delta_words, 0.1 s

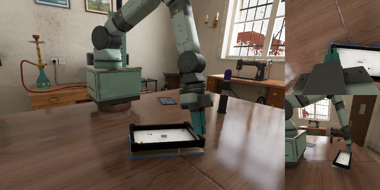R 192 238 440, 12 94 -31, -93 -1 -37, 6. Camera 307, 0 27 96, 100 -2 0

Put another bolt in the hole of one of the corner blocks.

R down 3 close 2
